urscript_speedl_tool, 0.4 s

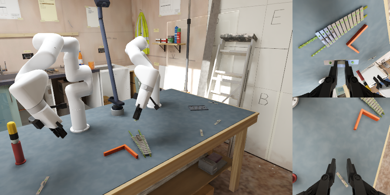R -411 430 821, 34 90 27, 83 -16 -54, 27. L -63 450 1052, -37 89 -27, -15 -35 -93, 17. Camera 613, -1 31 95, 100 2 0

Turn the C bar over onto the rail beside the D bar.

speedl(in_tool([-0.219, 0.041, 0.065, 0.05, -0.60, 1.34]), a=5) # right
rq_move(178) # right
speedl(in_tool([-0.001, -0.081, 0.077, 0.52, 0.23, 1.32]), a=5) # left
rq_move(230) # left
